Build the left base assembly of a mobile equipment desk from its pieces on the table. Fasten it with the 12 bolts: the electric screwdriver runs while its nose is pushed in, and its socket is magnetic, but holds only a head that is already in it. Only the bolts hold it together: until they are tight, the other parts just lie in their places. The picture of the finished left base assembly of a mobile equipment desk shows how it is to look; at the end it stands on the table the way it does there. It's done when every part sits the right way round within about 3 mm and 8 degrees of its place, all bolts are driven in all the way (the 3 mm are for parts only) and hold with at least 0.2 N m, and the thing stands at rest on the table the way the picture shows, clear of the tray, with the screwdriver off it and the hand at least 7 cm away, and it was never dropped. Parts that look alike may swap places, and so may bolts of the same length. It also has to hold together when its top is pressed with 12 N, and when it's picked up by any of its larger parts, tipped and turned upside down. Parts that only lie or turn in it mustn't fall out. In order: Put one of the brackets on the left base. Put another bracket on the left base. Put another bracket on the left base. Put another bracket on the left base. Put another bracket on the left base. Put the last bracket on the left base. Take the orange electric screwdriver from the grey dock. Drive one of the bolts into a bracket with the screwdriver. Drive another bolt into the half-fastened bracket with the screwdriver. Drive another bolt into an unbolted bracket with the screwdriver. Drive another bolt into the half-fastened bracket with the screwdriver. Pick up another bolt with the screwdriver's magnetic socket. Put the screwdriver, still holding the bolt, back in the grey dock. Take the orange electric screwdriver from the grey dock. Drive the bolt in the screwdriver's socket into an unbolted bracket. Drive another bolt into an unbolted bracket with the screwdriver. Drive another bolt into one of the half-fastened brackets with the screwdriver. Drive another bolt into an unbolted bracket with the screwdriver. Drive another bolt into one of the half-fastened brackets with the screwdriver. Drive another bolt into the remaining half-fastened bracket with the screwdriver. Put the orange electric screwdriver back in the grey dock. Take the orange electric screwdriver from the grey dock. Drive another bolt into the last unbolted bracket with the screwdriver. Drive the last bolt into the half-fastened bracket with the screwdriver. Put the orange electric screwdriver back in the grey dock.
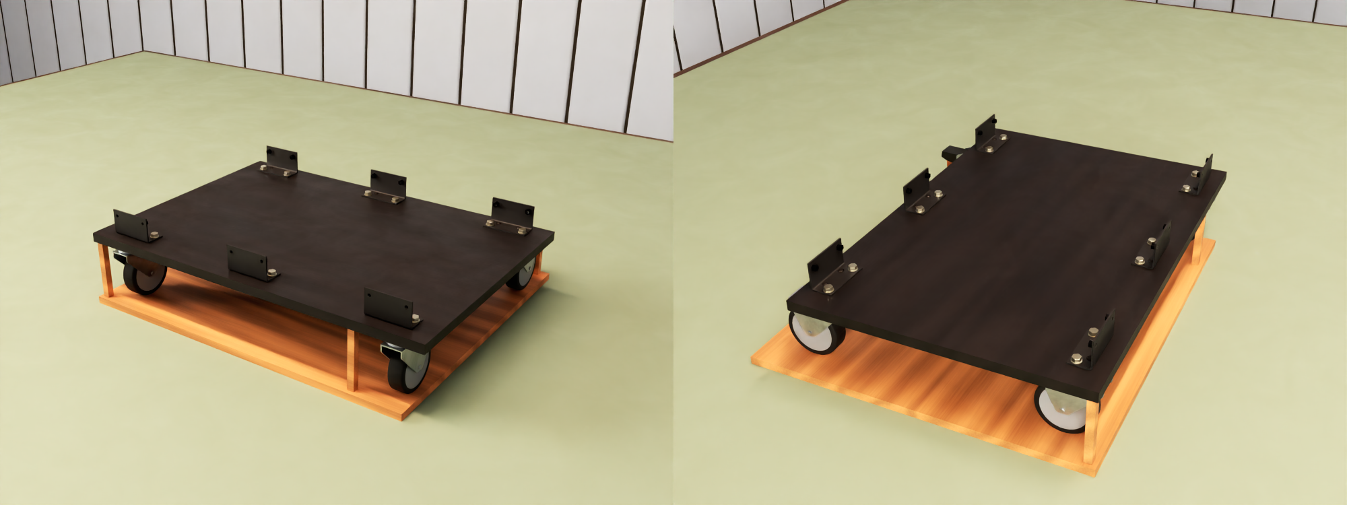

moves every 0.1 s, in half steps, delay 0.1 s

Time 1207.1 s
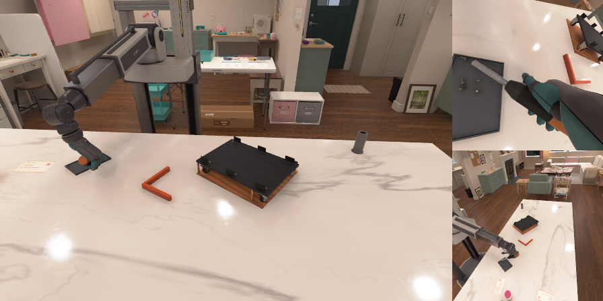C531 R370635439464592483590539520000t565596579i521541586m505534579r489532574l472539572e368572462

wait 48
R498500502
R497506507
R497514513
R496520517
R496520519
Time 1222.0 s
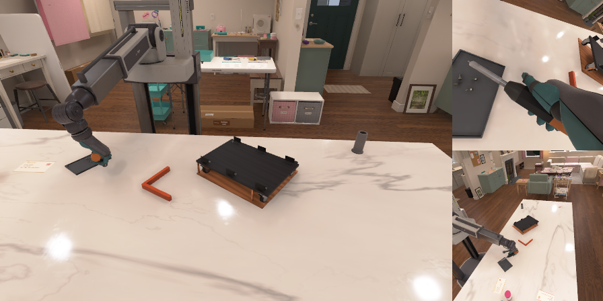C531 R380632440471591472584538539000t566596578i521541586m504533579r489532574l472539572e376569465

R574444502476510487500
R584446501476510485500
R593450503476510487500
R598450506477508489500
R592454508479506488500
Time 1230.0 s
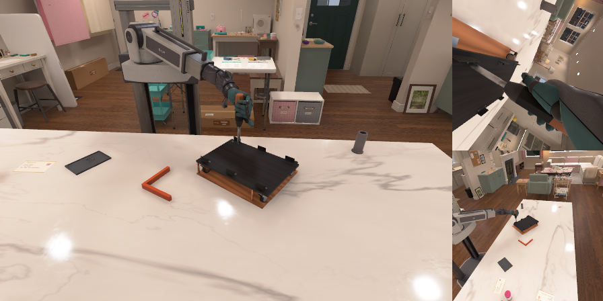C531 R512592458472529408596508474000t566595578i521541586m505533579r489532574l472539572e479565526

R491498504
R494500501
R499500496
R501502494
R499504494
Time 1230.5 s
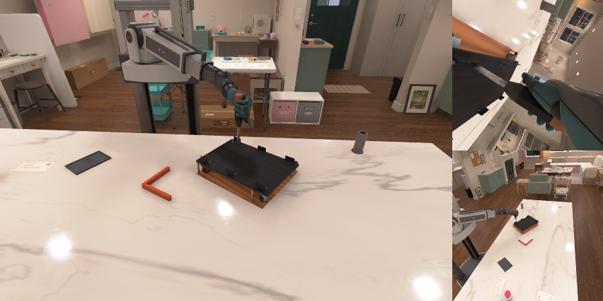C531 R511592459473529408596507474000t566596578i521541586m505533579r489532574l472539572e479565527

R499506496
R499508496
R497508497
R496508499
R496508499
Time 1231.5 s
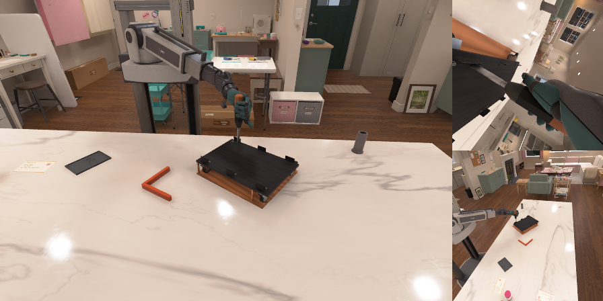C531 R511593458473530409596508474000t565596578i521541587m504533579r489532574l472539572e479566526

hold
hold
hold
R498502498498500500500
hold
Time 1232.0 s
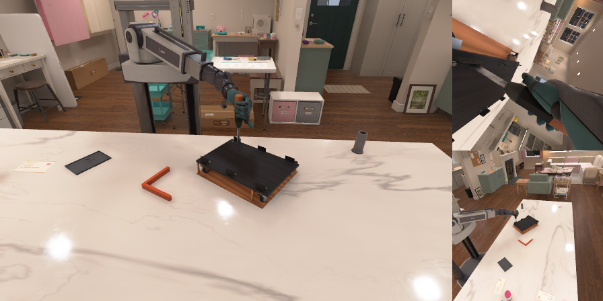C531 R511593458473530409596508474000t565596578i521541586m504533579r489532574l472539572e479566526

R498502500498500500500
hold
hold
R498502500
R498504500
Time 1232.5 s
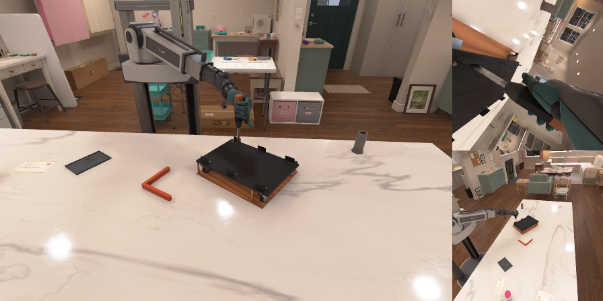C531 R511593459473529408596507474000t565596578i521541587m504533579r489532574l472539572e479566526

hold
hold
R498504498
hold
hold
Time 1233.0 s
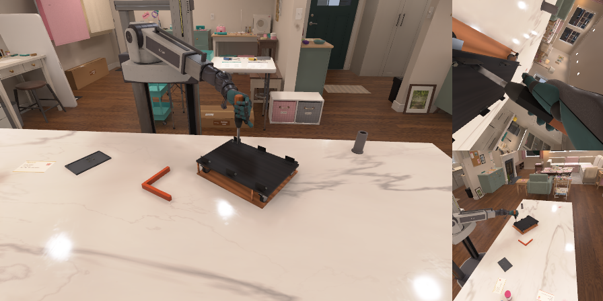C531 R511593459473529408596507474000t565596578i521541587m504533579r489532574l472539572e479566527

hold
R498504498
hold
hold
hold
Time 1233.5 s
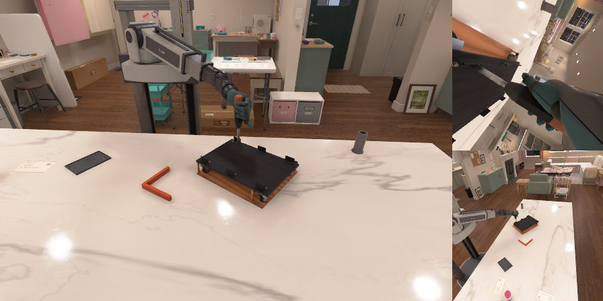C531 R511594459473529408596507474000t565596578i521541587m504533579r489532574l472539572e479567527

hold
R498504500
hold
hold
hold
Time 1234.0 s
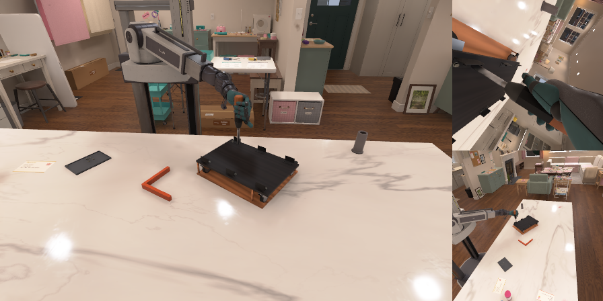C531 R511594459473529408596507474000t565596579i521541587m504533579r489532574l472539572e478567527

hold
R500504500
hold
hold
hold
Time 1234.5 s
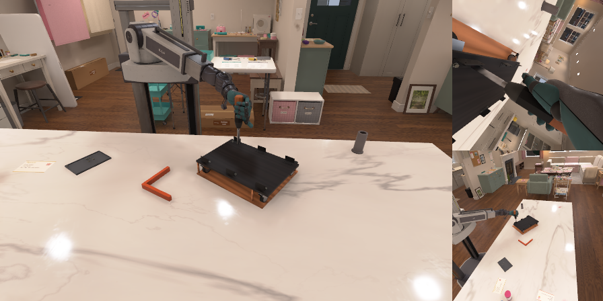C531 R511594459472529408596508474000t565596579i521541587m504533579r489532574l472539572e479567527

hold
hold
hold
R498498500
R498494500
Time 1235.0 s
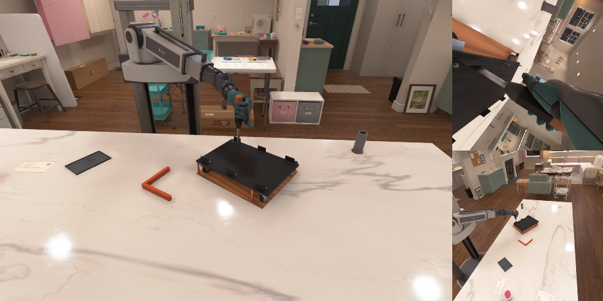C531 R511594459472529408596508474000t565596579i521541587m504533579r489532574l472539572e479567527

hold
hold
R498504500
R500508498
hold
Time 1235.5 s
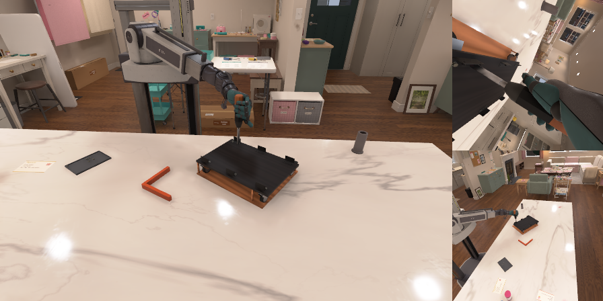C531 R511593459472529408596508474000t565596579i521541587m504533579r489532574l472539572e479566527

R498506498
hold
hold
hold
hold
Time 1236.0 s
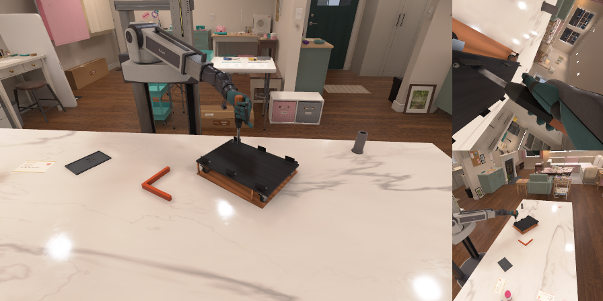C531 R511594459473529408596508474000t565596579i521541587m504533579r489532574l472539572e479567527

hold
R500500500
R498494500
R498488500
R498482498
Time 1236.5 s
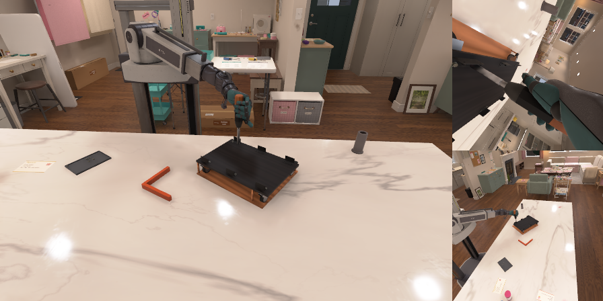C531 R511593459472529408596508474000t565596579i521541587m504533579r489532574l472539572e479566527

R500478498
R498480498
R494486501
R490488502
R483492508
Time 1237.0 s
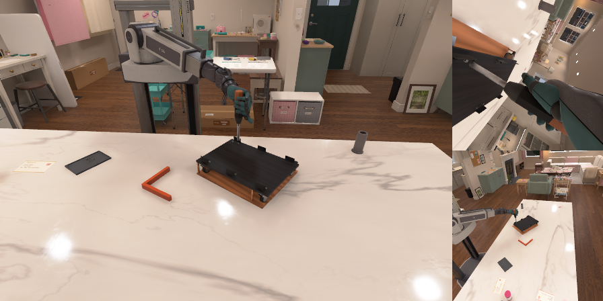C531 R511589460472528408596508474000t566596579i521541587m505533579r489532574l472539572e478563527

R477496517
R476500520
R481502515
R490504509
hold
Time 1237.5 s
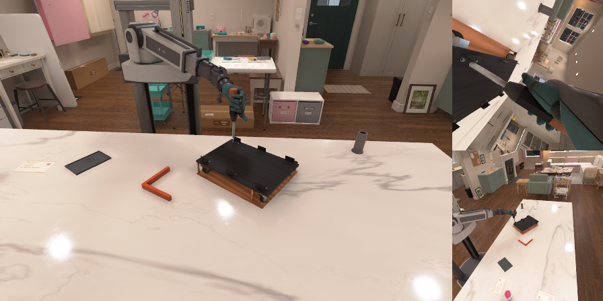C531 R506588464473528408596507474000t566595579i521541587m505533579r489532574l472539572e474562531

R498500498
hold
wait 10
R498502498
R496510499
R493516497
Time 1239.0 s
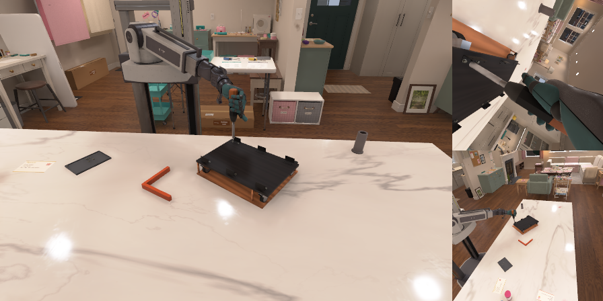C531 R506589464472528408596507474000t566596579i521541587m505533579r489532574l472539572e473563532

R495516497
R497512497
R497510497
R497508497
R500510498
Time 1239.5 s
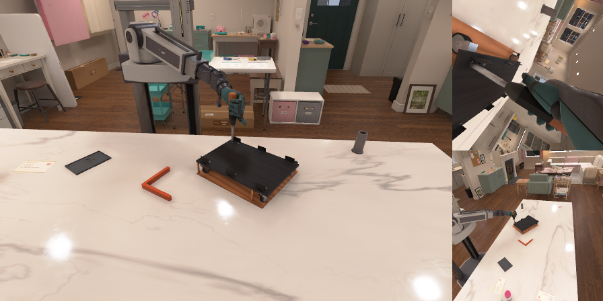C531 R505593463472529408596508474000t565596579i521541587m505533579r489532574l472539572e473566531

R498510498
R497510497
R497508497
R495508497
hold
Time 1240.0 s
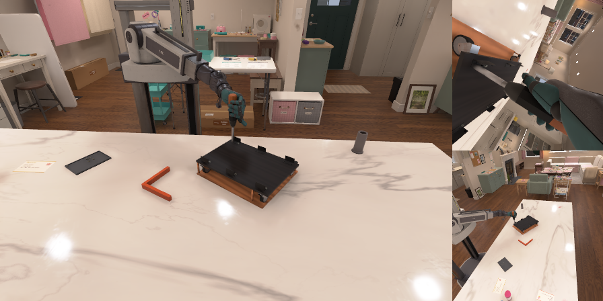C531 R505594463473530408596507474000t565596578i521541587m504533579r489532574l472539572e473567531

R497508497
hold
R497506497
hold
hold
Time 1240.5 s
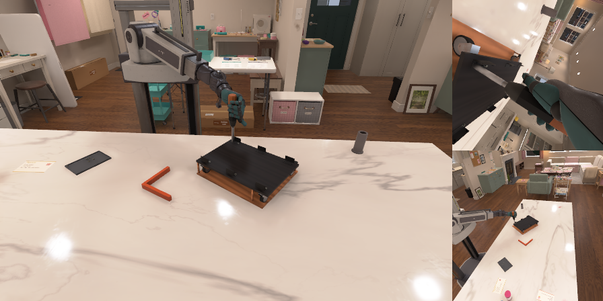C531 R505594463473530409596507474000t565596578i521541587m504533579r489532574l472539572e473566531

hold
hold
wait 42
R497504497
R497500497
R497492495
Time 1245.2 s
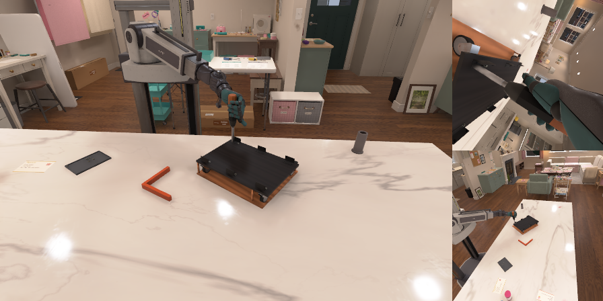C531 R505594463473530409596507474000t565596578i521541587m504533579r489532574l472539572e473566531

R497478495
R488466494
R474452494
R462460488504498501500
R454478478515492503500
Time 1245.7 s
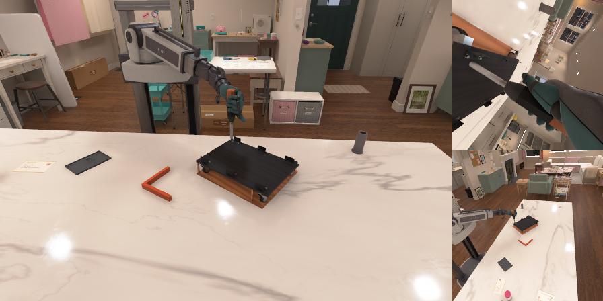C531 R503587462472529408596508474000t566596578i521541587m505533579r489532574l472539572e471561531

R450494468523486503500
R443500464523486503500
R435506466523486503500
R429510467524486505500
R421514467526484504500
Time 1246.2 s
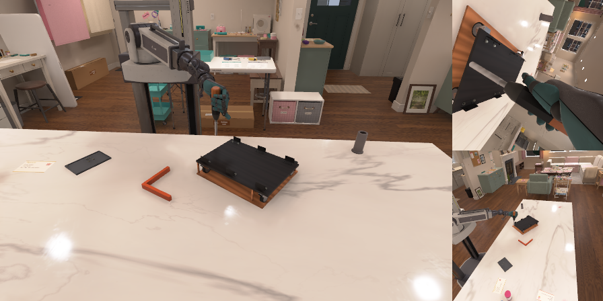C531 R488586455480544412598514485000t566596578i521541587m505533579r489532574l472539572e455552520

R413518469526484504500
R409518469524484507500
R409520469522486507500
R410526473522486507500
R409530478522488507500
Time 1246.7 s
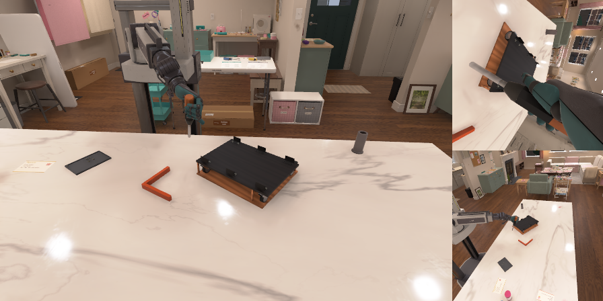C531 R466591446489560421598522503000t566596578i521541587m505533579r489532574l472539572e434549506

R411530479523488509500
R414530481521488510500
R416532482521488510500
R418534484521490512500
R416532484521490512500
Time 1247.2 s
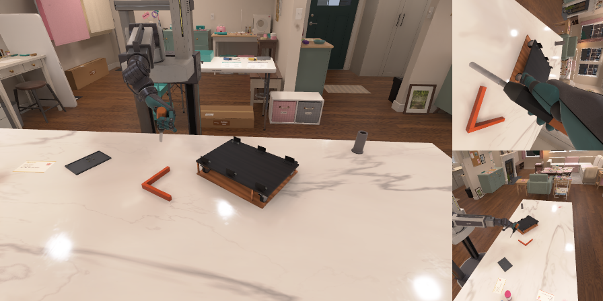C531 R440601441493574433594527521000t566596578i521541587m505533579r489532574l472539572e412551489

R414532485521488512500
R416536484521488512500
R417542486522488514500
R417546486522488515500
R419548488522486515500
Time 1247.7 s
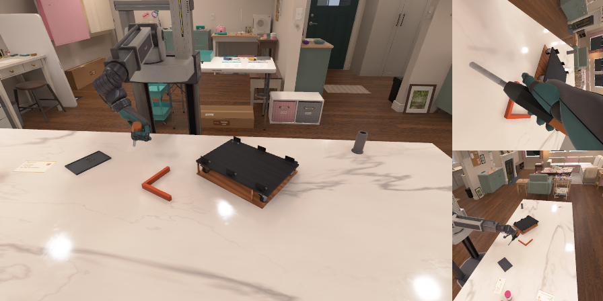C531 R420611438493583444588531535000t566596578i521541587m505533579r489532574l472539572e399555478

R418552490522486517500
R416554492523486519500
R425554495523484521500
R434556499521484522500
R447554502519486520500
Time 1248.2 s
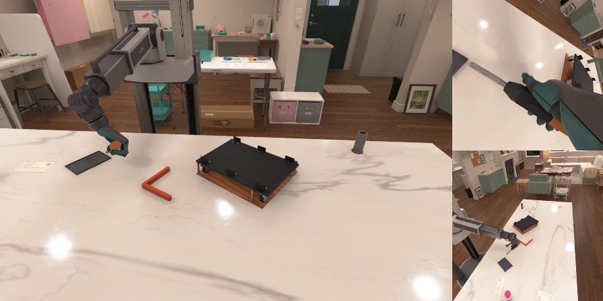C531 R398625436487590459577535553000t566596579i521541587m505533579r489532574l472539572e386564463

R460546503516488517500
R469532501511492512500
R478518501506498507500
R486508501503500503500
R492502500
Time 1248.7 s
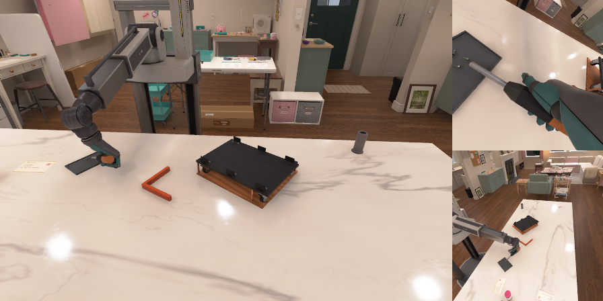C531 R387636436479592468567537564000t566596579i521541587m505533579r489532574l472539572e383573456

hold
hold
hold
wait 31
R498500502
R491506506
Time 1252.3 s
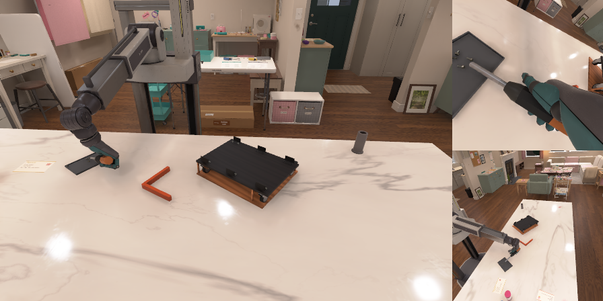C531 R386637436479592468567537564000t566596579i521541587m505533579r489532574l472539572e382573456

R486510509
R484512510
R485510507
R487506499502502500500
R488502492502506500500
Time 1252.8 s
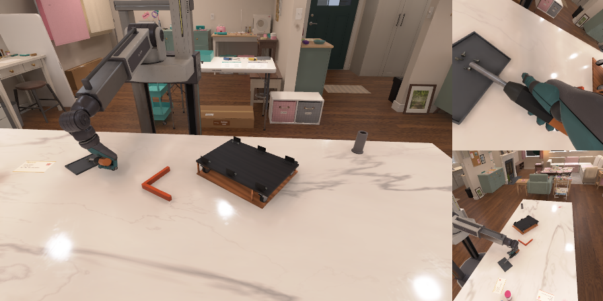C531 R383640438479592468567537564000t566596579i521541587m505533579r489532574l472539572e380576458

R487500487502506500500
R484498483502506500500
R484496485500506500500
R488496491500506500500
R490498494500504500500
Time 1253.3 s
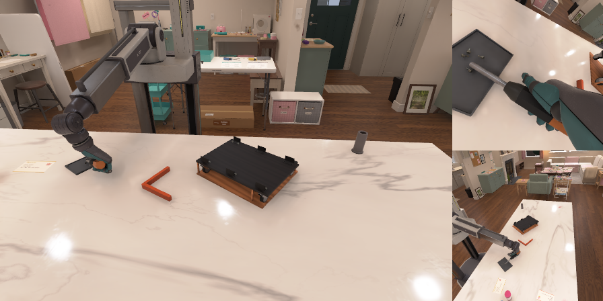C531 R379640435477593470571537561000t566596579i521541587m505533579r489532574l472539572e376576454

hold
hold
hold
R501494496500502500500
R500490490500504500500
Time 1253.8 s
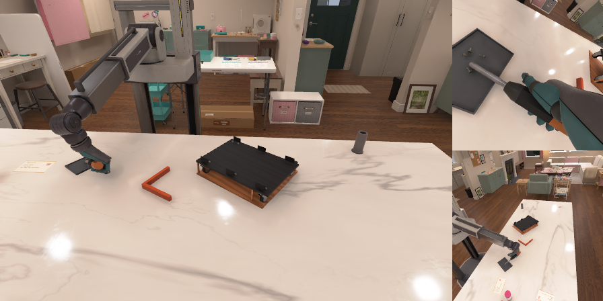C531 R378640434477593471572537560000t566596579i521541587m505533579r489532574l472539572e375576454

R494488481500512500500
R486490473502518500500
R483492469502520500500
R482492465500522500500
R477490464500524500500
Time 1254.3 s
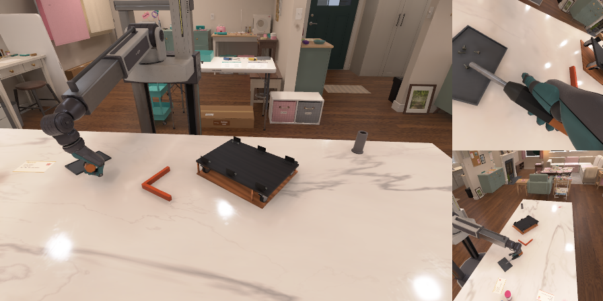C531 R375638428473593475579536549000t566596579i521541587m505533579r489532574l472539572e372575449

R476488467500524500500
R485492479
R494496493500504500500
hold
hold
hold
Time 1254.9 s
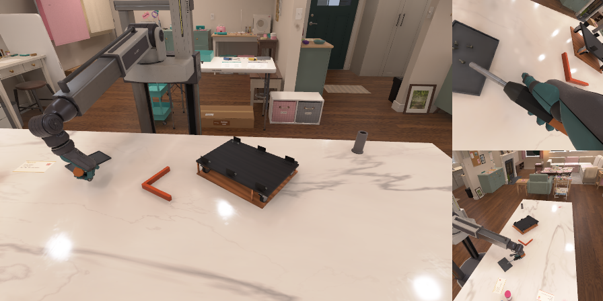C531 R372636422470593478585536538000t566596579i521541587m505533579r489532574l472539572e368573443

hold
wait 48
R508502508500492500500
R517508519500482500500
R519510522500478500500
R519508520500478500500
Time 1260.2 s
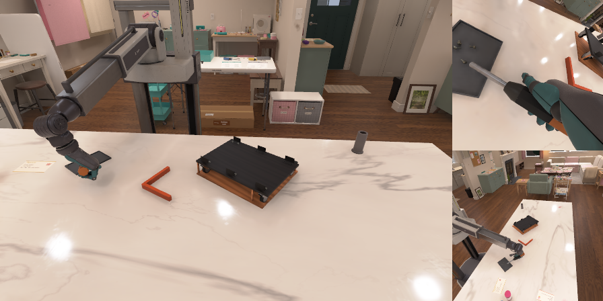C531 R375638425473593475580537547000t566596579i521541587m505533579r489532574l472539572e371575446

R519504518502480500500
R517504519502480500500
R508506517500486500500
R499506513
R494504510
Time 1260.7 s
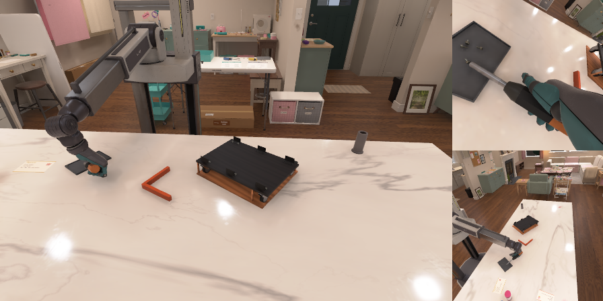C531 R378640429476593471573537557000t566596579i521541587m505533579r489532574l472539572e375576449

R492500510502500500500
R491500512
R487500515
R482500520
R479500525
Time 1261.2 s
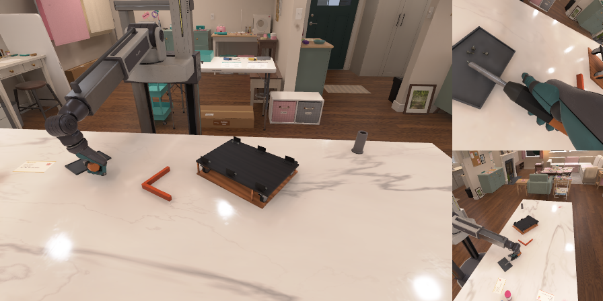C531 R375640433476593472573537558000t566596579i521541587m505533579r489532574l472539572e373577452

R481500525
R486500520
R489500513
R491500506
R492500502
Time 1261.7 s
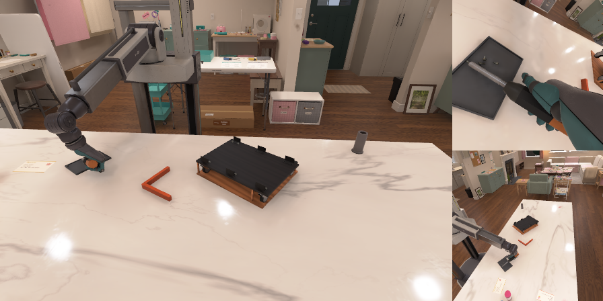C531 R371641438476593472573537558000t566596579i521541587m505533579r489532574l472539572e369577457

R494500499
R495498497
R495498497
hold
R498498498
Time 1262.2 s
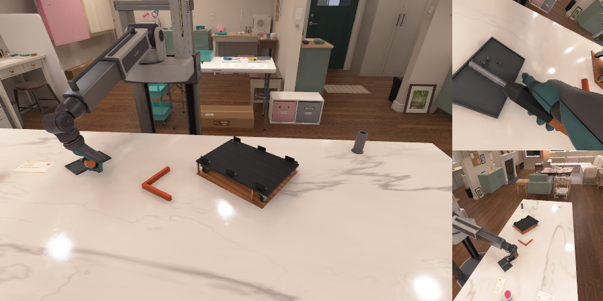C531 R370641438476593472573536558000t566596579i521541587m505533579r489532574l472539572e368577457

hold
R500498498
R502496498
R501492494
R488490484500514500500
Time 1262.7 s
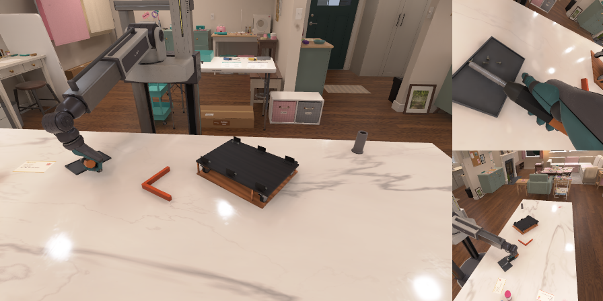C531 R370640438476593472573537558000t566596579i521541587m505533579r489532574l472539572e368576457

R471490474500528500500
R460492468500536500500
R456494469500538500500
R457494473500538500500
R454494478500538500500
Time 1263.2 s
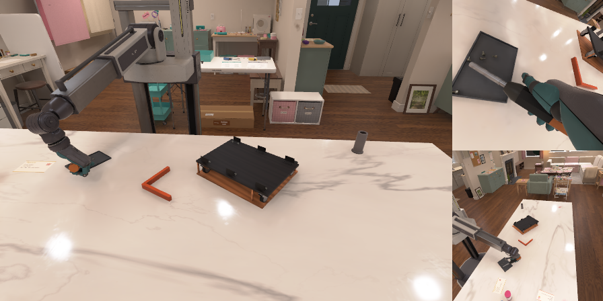C531 R361638431469593479586536535000t566596579i521541587m505533579r489532574l472539572e360575452

R455492482500538500500
R457490481500536500500
R456490485500536500500
R457490493500534500500
R469492497500522500500
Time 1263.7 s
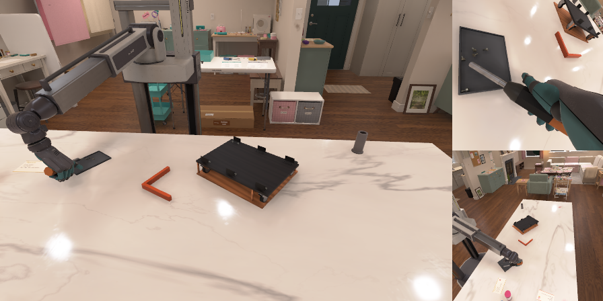C531 R349637426464593491593536503000t566596579i521541587m505533579r489532574l472539572e349574449

R485496497500510500500
hold
hold
R500498500500500502500
hold
